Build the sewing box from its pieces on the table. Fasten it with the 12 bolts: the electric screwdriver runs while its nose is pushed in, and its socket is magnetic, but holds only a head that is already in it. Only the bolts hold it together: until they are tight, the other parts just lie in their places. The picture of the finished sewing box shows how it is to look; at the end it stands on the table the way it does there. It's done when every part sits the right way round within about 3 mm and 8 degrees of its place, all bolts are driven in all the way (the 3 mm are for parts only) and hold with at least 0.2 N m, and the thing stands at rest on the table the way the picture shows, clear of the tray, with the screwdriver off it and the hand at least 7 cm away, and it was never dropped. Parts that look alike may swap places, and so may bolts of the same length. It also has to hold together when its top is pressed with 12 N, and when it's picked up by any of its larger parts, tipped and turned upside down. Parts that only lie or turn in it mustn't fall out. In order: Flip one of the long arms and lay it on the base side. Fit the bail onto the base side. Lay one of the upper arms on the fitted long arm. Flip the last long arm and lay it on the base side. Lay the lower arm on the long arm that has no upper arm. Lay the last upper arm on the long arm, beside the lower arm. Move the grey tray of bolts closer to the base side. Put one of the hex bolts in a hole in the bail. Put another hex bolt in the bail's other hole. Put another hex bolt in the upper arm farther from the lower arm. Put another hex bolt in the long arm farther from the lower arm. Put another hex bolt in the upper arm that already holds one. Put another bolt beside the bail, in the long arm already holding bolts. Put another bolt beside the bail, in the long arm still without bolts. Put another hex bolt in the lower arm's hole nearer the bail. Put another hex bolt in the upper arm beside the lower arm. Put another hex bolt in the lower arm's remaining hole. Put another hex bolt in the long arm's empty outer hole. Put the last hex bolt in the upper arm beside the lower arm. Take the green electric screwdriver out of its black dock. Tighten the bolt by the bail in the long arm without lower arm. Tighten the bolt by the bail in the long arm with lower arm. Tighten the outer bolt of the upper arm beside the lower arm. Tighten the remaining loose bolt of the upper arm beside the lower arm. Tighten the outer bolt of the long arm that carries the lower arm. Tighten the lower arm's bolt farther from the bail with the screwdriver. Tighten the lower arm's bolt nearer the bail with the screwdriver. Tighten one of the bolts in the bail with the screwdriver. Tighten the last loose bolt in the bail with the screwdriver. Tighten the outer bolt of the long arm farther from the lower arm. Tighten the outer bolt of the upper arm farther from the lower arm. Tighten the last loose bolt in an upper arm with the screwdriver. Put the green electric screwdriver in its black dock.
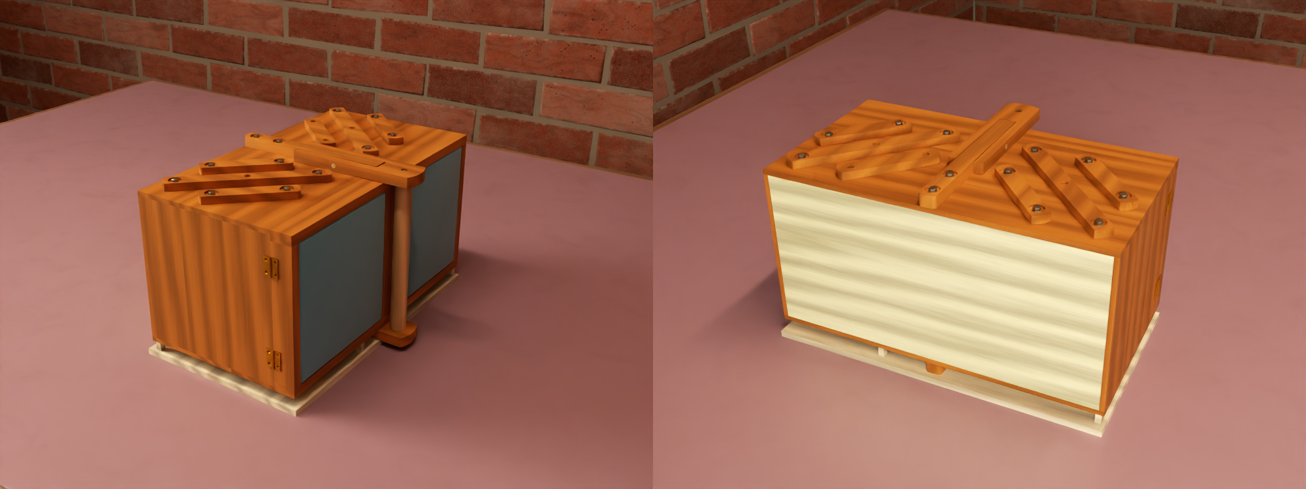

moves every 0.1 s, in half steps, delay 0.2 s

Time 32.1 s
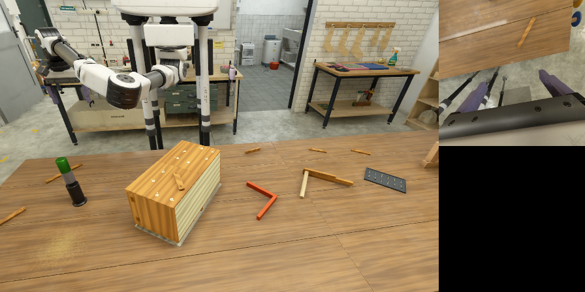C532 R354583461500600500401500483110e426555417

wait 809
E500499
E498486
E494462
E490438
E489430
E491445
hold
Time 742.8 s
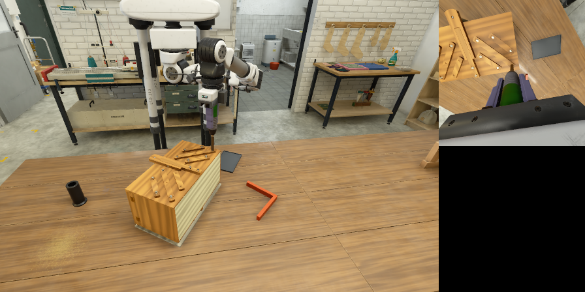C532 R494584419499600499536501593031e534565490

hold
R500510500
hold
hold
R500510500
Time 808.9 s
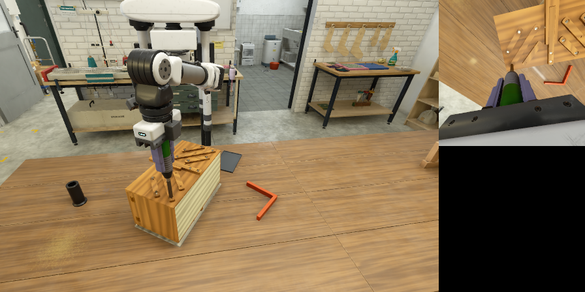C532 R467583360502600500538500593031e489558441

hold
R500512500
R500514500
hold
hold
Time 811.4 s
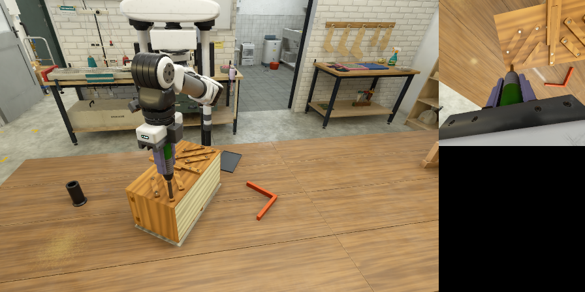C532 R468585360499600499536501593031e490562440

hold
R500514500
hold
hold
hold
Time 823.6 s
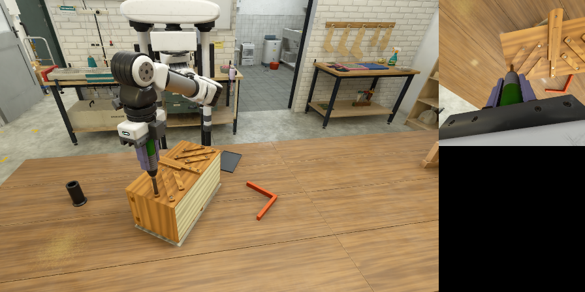C532 R457585364499600499536501593031e489563440

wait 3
R500510500
R500496500
R500482500e496480499
R500480500
R497478506e503474505
R488480524e522474514
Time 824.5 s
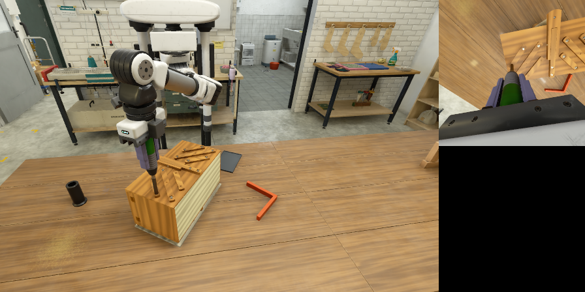C532 R457582364499600500536500593031e489560440

R481482544e537470522
R477486555e542470529
R477494557e540472531
R481498544e529474523
R485498530
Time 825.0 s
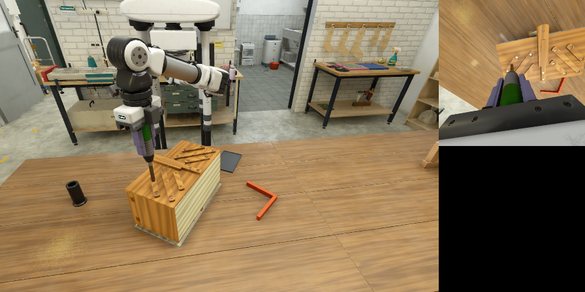C532 R452579374500600499536501593031e497553446

R492500515e507492507
hold
hold
hold
hold
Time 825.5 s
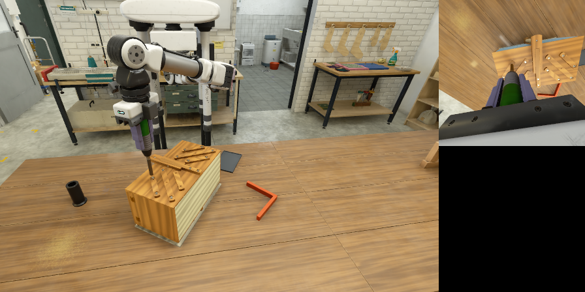C532 R450579378499600500536500593031e500550448

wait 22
R502504500
R502512500
R502518500
R502520500
R502520500
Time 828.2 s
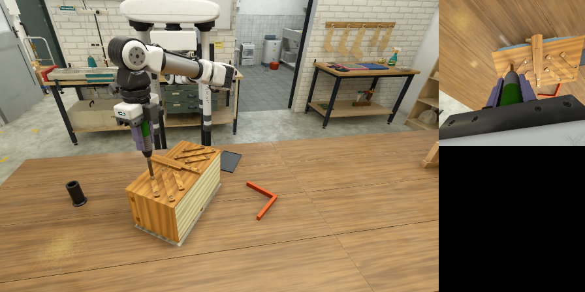C532 R450581378499600500536500593031e500552448

R500520498
hold
R500512498
hold
hold
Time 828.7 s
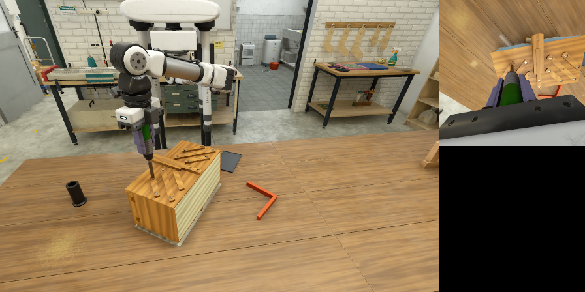C532 R451583378499600500536501593031e501553448

hold
R500510498
hold
hold
R500510498
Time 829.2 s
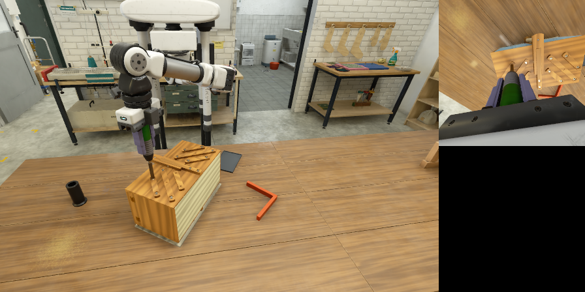C532 R451583378499600500536500593031e501553448

R500512498
hold
hold
hold
hold
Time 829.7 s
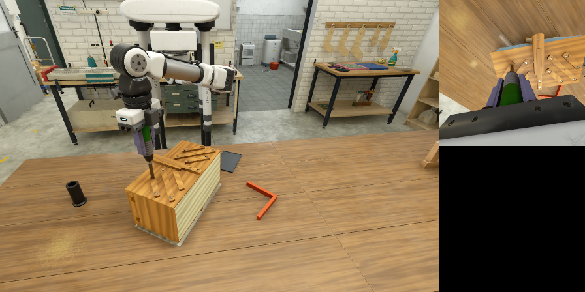C532 R451584378499600500536500593031e501553448

hold
R500512498
hold
hold
hold
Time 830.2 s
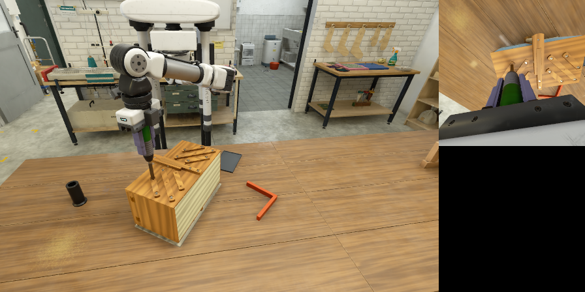C532 R451584378499600500536500593031e501554448

hold
Re481582479
hold
hold
hold
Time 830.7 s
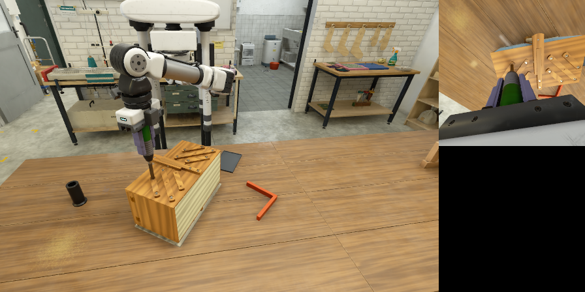C532 R451584378499600500537501593031e498563445

R500512500
hold
hold
hold
R500512498
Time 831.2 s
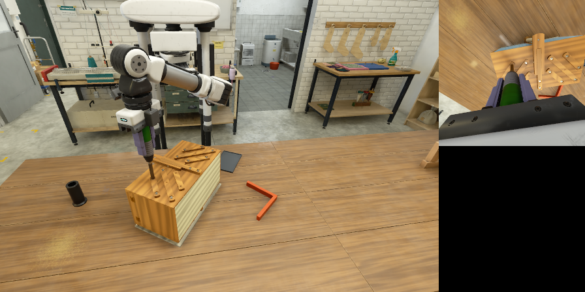C532 R451584378499600500536501593031e498563445

hold
hold
R500512498
hold
R500512498
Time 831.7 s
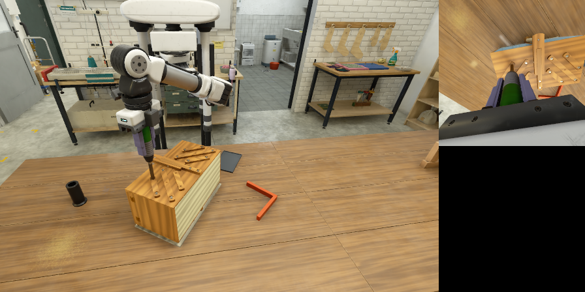C532 R451584378499600500536500593031e498564445

hold
R500512498
hold
R500514498
hold
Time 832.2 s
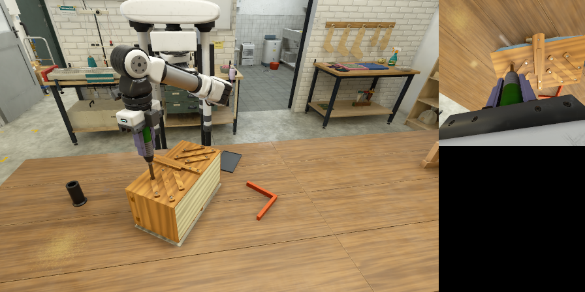C532 R451584378499600500536500593031e498564445

R500512498
hold
hold
R500512498
hold
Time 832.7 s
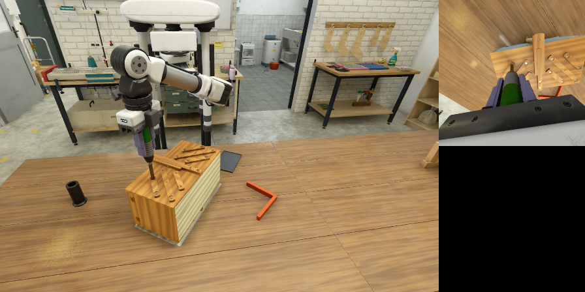C532 R451584378499600500536500593031e498564445

R500512498
hold
R500514498
hold
R500512498
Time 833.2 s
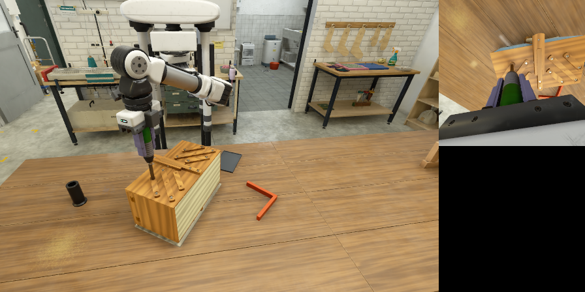C532 R451585378499600500536500593031e498564445

hold
hold
R500512498
hold
hold
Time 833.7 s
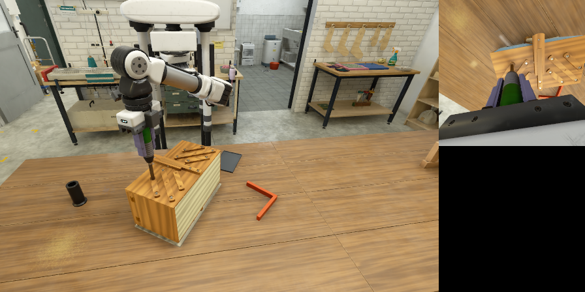C532 R451585378499600500536500593031e498564445

hold
hold
hold
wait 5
R500504498
R500490498e504478503
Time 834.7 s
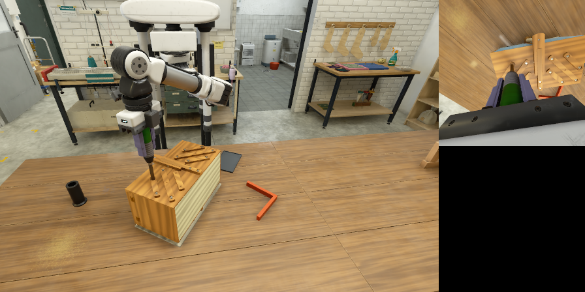C532 R451585378499600500536500593031e498564445

R500480498e505462505
R500480500e505466507
R485482504e497468504
R456482507e488456500
R429484515e480442497
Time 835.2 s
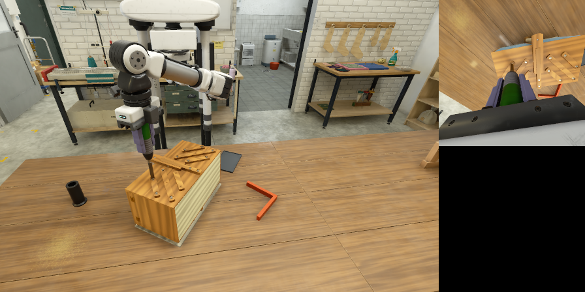C532 R450581378499600500536500593031e499557446

R411490522e472434498
R405496524e464442494
R401502523
R399506523e451490476
R399508525
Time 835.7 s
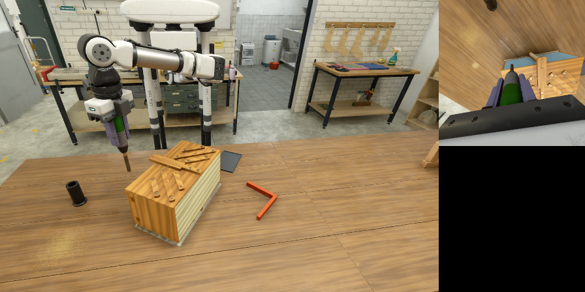C532 R427579384499600500536500593031e490544444

R399510525e443498475
R400516521
R402524519e437506478
R404530519
R408536520
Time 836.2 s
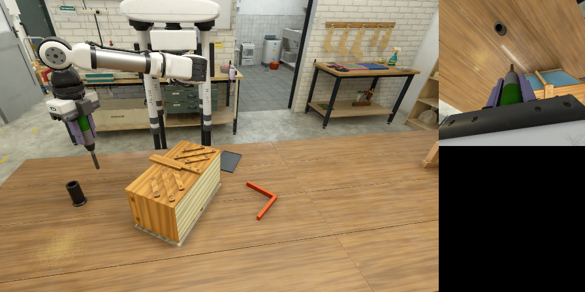C532 R400584389500600500536500593031e474544437

R410542518e438516482
R418550517
R430554517
R449550514
R468536507
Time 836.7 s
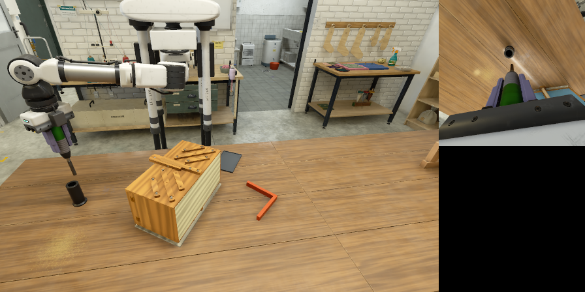C532 R377596394500600500536500593031e458549433

R483522503e490506498
hold
hold
R502498502
hold
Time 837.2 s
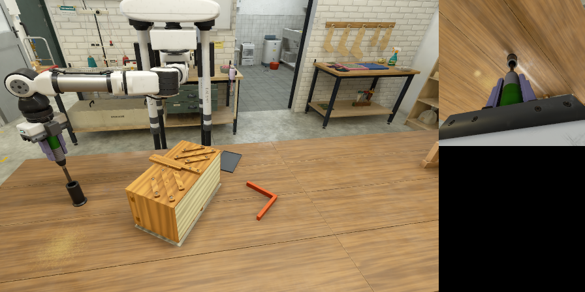C532 R372602395499600500536500593031e455552432

R500498500
hold
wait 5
R500504500
R500510500
R500524500
